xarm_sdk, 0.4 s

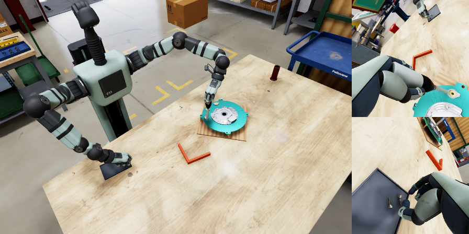R 454 -188 25, 0 -1 -100, 35 94 -1, 7, tips 15 25 90, 15 54 92, 5 37 62, -8 34 55. L 551 329 204, -2 -4 -100, -32 95 -3, 28, tips 13 -18 105, 19 -59 105, 5 -57 105, -9 -36 47. Base. Camera 1124 -329 983, -56 41 -72, 65 75 -7
right.set_servo_cartesian([454.3, -187.6, 25.5, -179.6, 0.1, 159.7])
right.set_gripper_position(76)
right.move_thumb(14.6, 25.3, 90.3)
right.move_index(14.8, 53.6, 91.6)
right.move_middle(5.1, 36.6, 62.0)
right.move_ring(-8.3, 34.1, 55.4)
left.set_servo_cartesian([551.0, 328.6, 203.6, -178.1, -1.6, -161.6])
left.set_gripper_position(291)
left.move_thumb(13.5, -18.2, 104.6)
left.move_index(19.3, -59.3, 105.1)
left.move_middle(5.0, -57.4, 105.3)
left.move_ring(-8.5, -36.0, 46.8)
base.move(0.0, 0.0, 0.0)

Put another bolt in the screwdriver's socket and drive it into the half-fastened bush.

right.set_servo_cartesian([453.9, -187.9, 25.6, -179.6, 0.1, 159.7])
right.set_gripper_position(80)
right.move_thumb(14.7, 25.4, 90.3)
right.move_index(14.8, 53.5, 91.6)
right.move_middle(5.3, 36.6, 62.3)
right.move_ring(-8.3, 34.3, 55.0)
left.set_servo_cartesian([550.6, 328.0, 196.9, -178.0, -1.4, -161.6])
left.set_gripper_position(133)
left.move_thumb(14.5, -29.5, 102.6)
left.move_index(18.4, -51.7, 103.2)
left.move_middle(5.6, -53.7, 104.3)
base.move(0.0, 0.1, 0.0)
